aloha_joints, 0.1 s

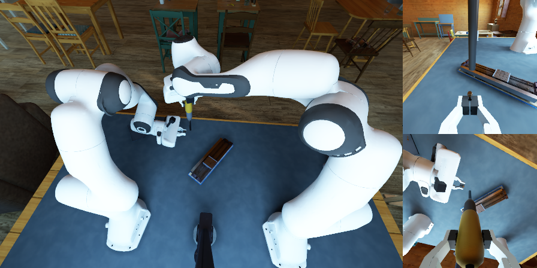R joints 15 19 39 95 -12 70 34, 481 119 354, -1 0 -100, 38 -92 0, 34. L joints 1 26 0 138 89 81 16, 482 160 119, 0 -99 -15, -100 0 0, 2. Camera -87 7 904, 58 5 -81, 9 -100 0
[0.021, 0.456, -0.001, 2.409, 1.550, 1.418, 0.284, 0.02, 0.253, 0.325, 0.685, 1.664, -0.211, 1.228, 0.591, 0.43]

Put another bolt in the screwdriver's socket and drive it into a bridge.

[0.048, 0.451, 0.031, 2.414, 1.600, 1.389, 0.281, 0.00, 0.253, 0.324, 0.685, 1.662, -0.210, 1.231, 0.591, 0.00]
